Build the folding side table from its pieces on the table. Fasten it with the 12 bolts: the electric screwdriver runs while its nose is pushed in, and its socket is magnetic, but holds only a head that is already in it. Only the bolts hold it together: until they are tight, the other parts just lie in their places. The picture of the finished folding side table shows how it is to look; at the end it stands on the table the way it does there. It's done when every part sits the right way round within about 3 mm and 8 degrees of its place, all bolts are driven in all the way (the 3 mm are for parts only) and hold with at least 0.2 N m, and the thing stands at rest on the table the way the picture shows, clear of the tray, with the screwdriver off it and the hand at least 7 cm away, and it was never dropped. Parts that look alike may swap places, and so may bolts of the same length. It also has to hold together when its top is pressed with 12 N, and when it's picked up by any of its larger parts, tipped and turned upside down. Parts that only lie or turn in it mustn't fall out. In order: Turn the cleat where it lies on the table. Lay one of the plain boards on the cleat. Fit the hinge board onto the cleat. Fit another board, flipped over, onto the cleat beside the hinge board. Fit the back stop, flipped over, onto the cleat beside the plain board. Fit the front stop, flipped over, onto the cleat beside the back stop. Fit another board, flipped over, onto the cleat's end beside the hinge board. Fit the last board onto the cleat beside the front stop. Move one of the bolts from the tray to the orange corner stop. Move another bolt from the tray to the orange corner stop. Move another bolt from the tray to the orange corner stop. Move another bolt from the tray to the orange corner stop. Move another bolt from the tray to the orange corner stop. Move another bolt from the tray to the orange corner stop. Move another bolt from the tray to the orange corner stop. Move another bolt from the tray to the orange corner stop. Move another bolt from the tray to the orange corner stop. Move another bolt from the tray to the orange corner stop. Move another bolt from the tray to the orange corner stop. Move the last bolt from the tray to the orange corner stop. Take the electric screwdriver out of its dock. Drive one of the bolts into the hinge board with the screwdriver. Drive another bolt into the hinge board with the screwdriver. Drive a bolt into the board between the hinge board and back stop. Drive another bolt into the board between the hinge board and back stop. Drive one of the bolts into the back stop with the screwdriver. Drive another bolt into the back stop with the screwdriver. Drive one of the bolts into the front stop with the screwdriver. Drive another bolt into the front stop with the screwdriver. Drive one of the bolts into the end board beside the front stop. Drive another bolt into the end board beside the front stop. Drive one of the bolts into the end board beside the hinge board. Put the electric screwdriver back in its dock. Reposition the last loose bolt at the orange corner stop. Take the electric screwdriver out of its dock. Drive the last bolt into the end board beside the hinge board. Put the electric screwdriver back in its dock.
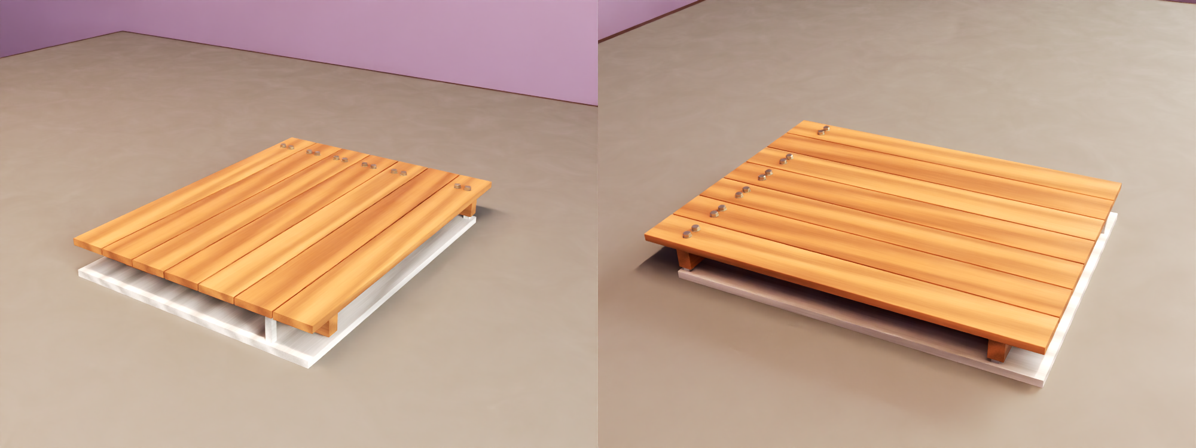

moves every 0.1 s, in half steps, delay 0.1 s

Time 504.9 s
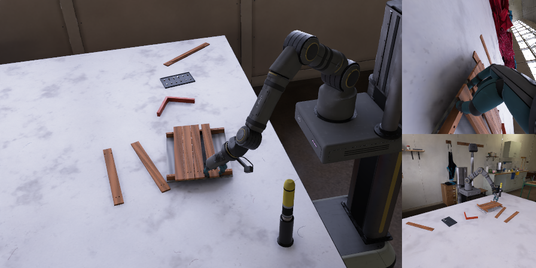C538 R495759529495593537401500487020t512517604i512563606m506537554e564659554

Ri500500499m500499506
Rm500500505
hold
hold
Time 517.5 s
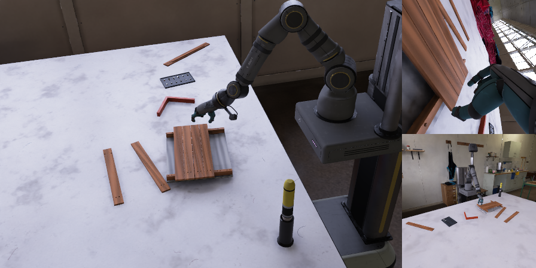C538 R484752599482591536402484492033t513508604i512571605m506536562e564649593

hold
hold
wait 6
B500499500
B499495500
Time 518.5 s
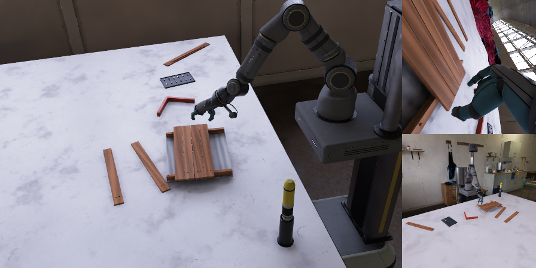C538 R484750599482591536402484493033t513508604i512571605m506536562e565648592

B498488500
B497480500
B496473500
B495466500
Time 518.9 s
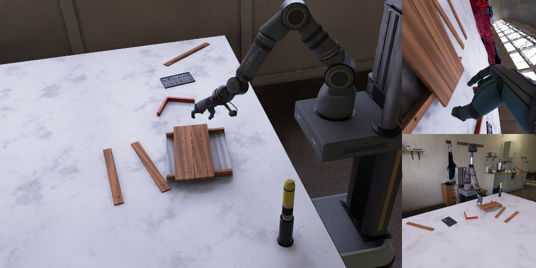C538 R484750603482591537402484493033t513508604i512571605m506536562e565648597

B494459500
B494453500
B493447500
B492442500
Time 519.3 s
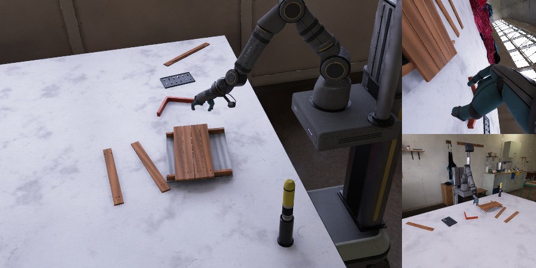C538 R483750622482591536402484493033t513508604i512571605m506536562e565648618

B491438500
B490434500
B490430500
B490426500
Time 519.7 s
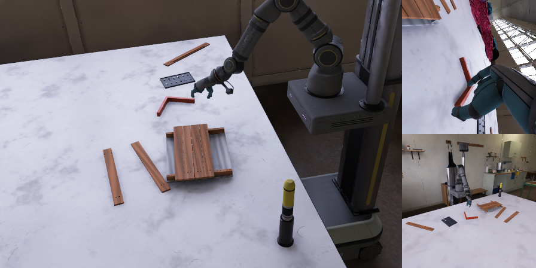C538 R483750644482591536402484493033t513508604i512571605m506536562e564648637

B489424500
B489423500
B489422500
B489422500
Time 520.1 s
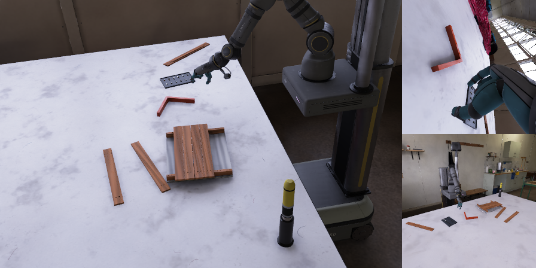C538 R482750678482591536402484493033t513508604i512571605m506536562e563648675

B488422500
B489423500
B489425500
B490428500
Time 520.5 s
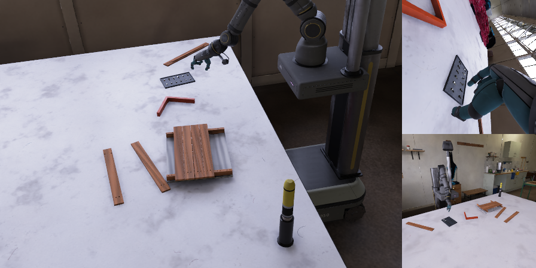C538 R481750710482591536402484493033t513508604i512571605m506536562e562648706

B490432500
B491435500
B491440500
B492445500
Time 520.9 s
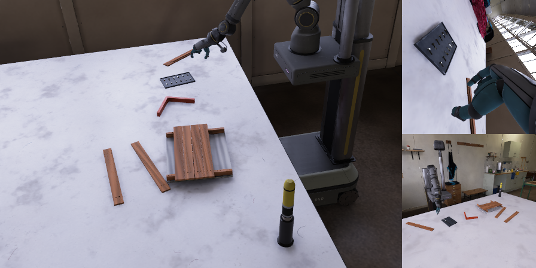C538 R480750737482591536402484493033t513508604i512571605m506536562e561648733

B493450500
B494456500
B495463500
B496470500
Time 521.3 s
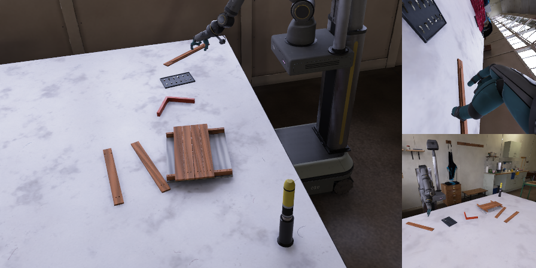C538 R479751755482591536402484493033t513508604i512571605m506536562e561648748

B497476500
B497483500
B498491500
hold
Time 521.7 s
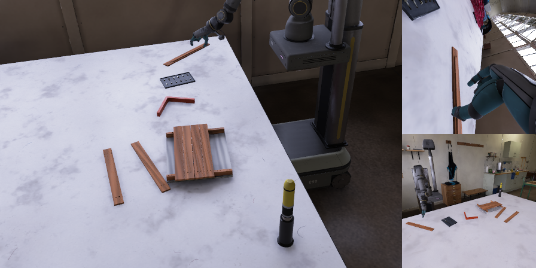C538 R479751765482592536402484493033t513508604i512571605m506536562e560648758

hold
hold
hold
hold
hold
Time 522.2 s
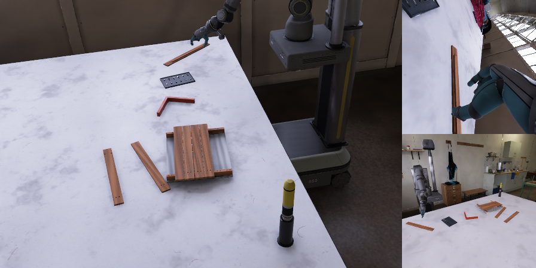C538 R479750766482591536402484493033t513508604i512571605m506536562e560648759

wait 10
R500498504500502500500
R499492512502506500500
R496480524502514498500
R491464545504524494500
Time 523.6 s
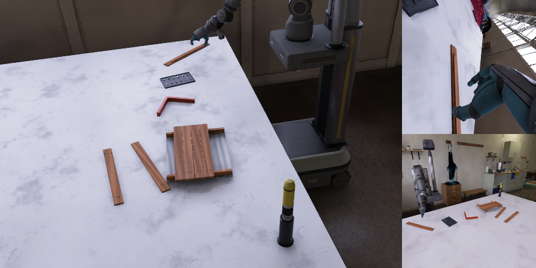C538 R479750767483591537401484494033t513508604i512571605m506536562e560648759

R488450565503532492500
R487438579499536488500
R486432585495536486500
R486428589487532485500
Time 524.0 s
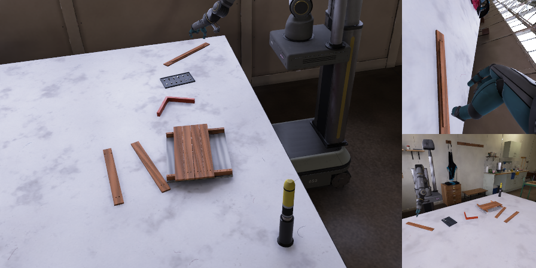C538 R478741778495592540401490512033t513508604i512571605m506536562e563646755

R488428591479526485500
R490428595471520488500
R494426595465512492500
R496428590462504499500
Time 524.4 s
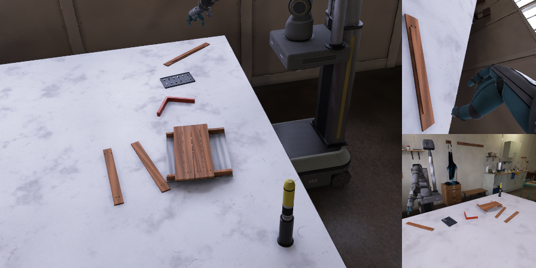C538 R476731792506596528403499526033t513508604i512571605m506536562e566645763

R497434580464498504500
R496446564470494508500
R497462546478494507500
R498478528
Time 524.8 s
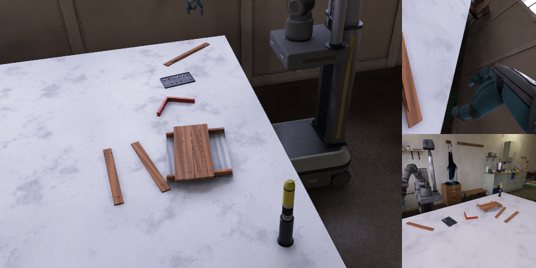C538 R476723801504599512403501525033t513508604i512571605m506536562e570646773

hold
hold
hold
hold
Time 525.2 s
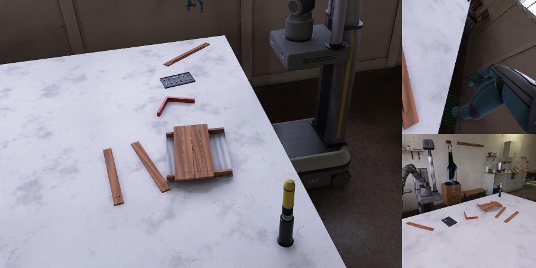C538 R476721804502600509403500524033t513508604i512571605m506536562e572647777

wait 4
Rt500499501i501502501
Rt500494501i501507501
Rt500488500i500513500
Rt500485499i500514499
Rt500488498i500511498
hold
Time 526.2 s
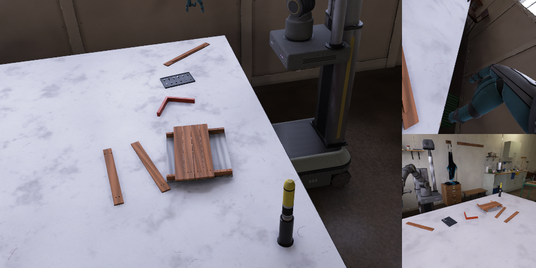C538 R476721804502600509403500524054t513494604i513586605m506536562e572647777

Rt500497499
hold
hold
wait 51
B501498500
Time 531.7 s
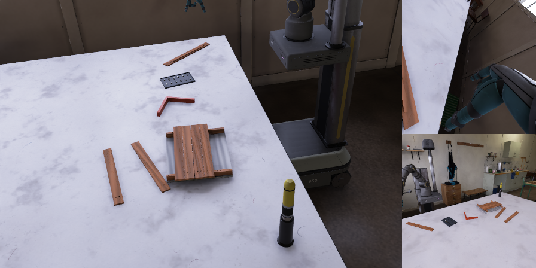C538 R476721804503600509403500524060t513489603i513589604m506536562e572647777

B504491500
B509480500
R496500504498500500500 B515467500
R496502504 B521455500
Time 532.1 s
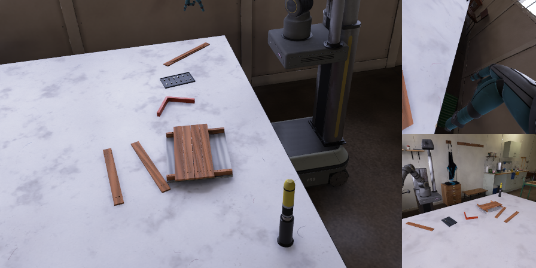C538 R472720810502600509403500524060t513489603i513589604m506536562e568647784

B525446501
B527441501
B528439500
B529439500
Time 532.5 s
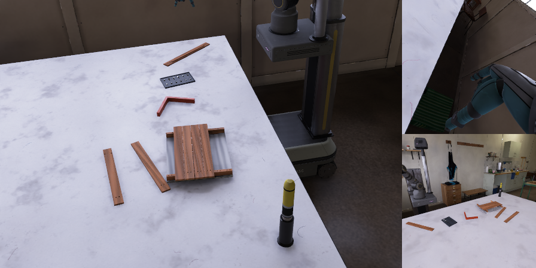C538 R459721828502600508403500523060t513489603i513589604m506536562e557647799

B527441500
B524447501
B520456501
B516467500
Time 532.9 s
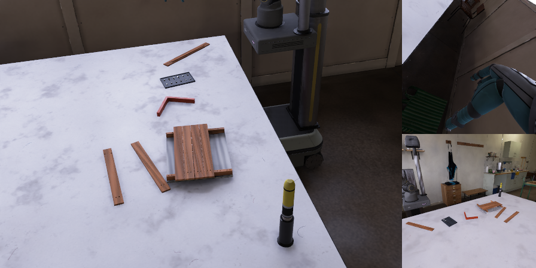C538 R444721850502600508403500523060t513489603i513589604m506536562e540647824

B510479500
hold
hold
hold
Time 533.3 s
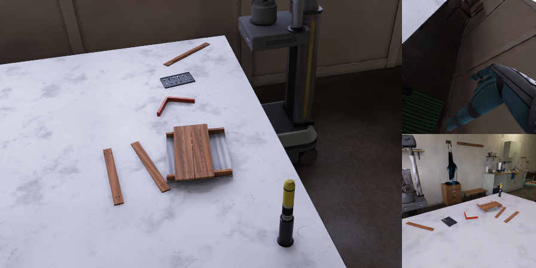C538 R440721855502600508403500523060t513489603i513589604m506536562e536647828

hold
hold
hold
hold
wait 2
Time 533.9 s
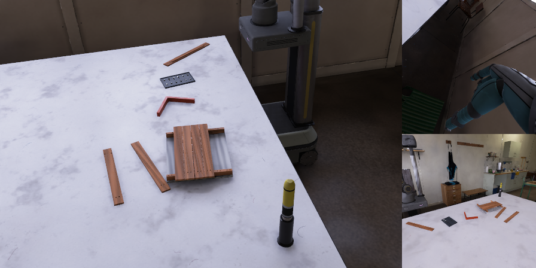C538 R440721854502600508403500523060t513489603i513589604m506536562e536647828

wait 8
R500502496500498498500t500508501i500495502
R501504486502492494500t500512497i500490499
R504510468503482486500t500515491i500489496
R508518445504468476500t500513487i500489489
R513526427506456468500t500507492i500491490
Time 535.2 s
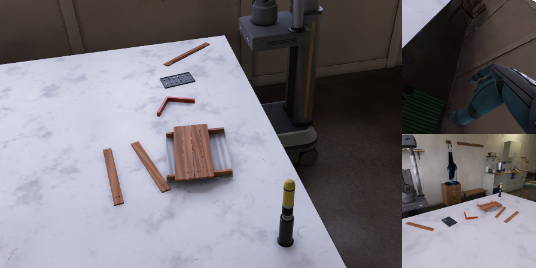C538 R441721853504600509402503520042t513502601i513578603m506536562e536647828

R516530417505446462500t499502500i500497499m500500499
R518532413503440460500t500505499i501494499m500500497
R518532413501436460500
R518532413499434462500t500505497i500495497m500500497
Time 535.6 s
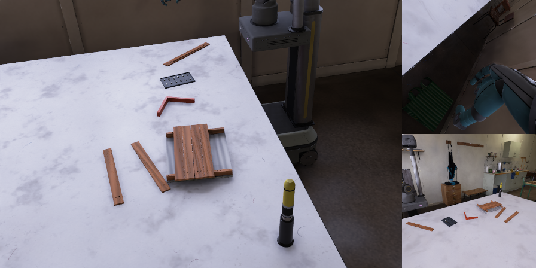C538 R443725841519597515402520495031t513510594i513570597m506536561e533649829

R518532413498434466500t500502499i500499499m500500497
R516532415496432468500t500501499i500500499
R516532417494432470500t500496499i500503497m499500504
R517532419492430470500i499503497
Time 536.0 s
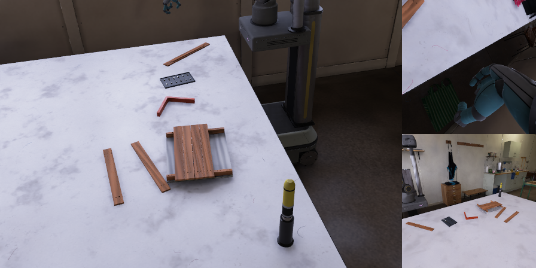C538 R447731827532592525418539458024t513514592i514566594m506536558e526655830

R517532419490430473500
R517530419488430475500
R517530419486430477500e458550497
R519528421485432479500
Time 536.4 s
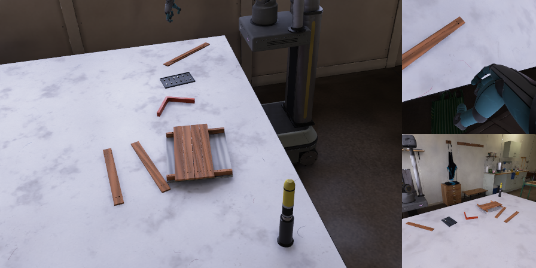C538 R449735816534589532442546433029t513510591i513569591m505536562e521660829

R519528425483432481500
R519526427481432481500
R519526425479432483500
R519526425477430484500
